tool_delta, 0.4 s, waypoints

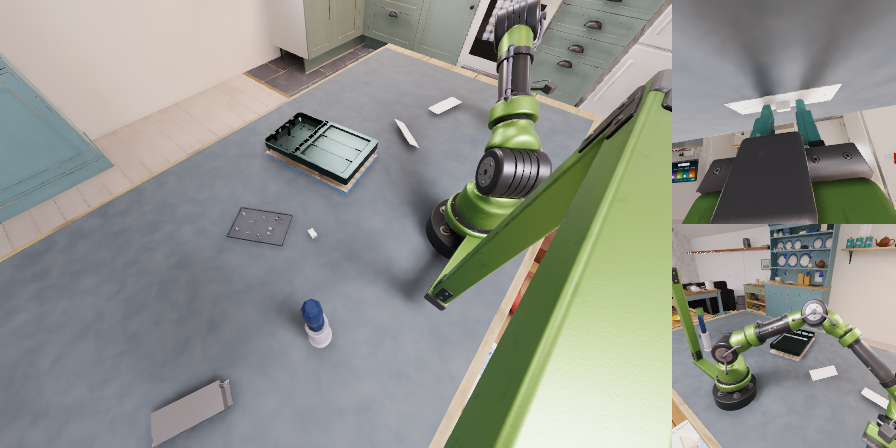R 632 514 691, 43 77 -48, 74 0 67, 33. Camera 533, 0 84 55, 100 0 0

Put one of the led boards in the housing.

R500500500500500500467
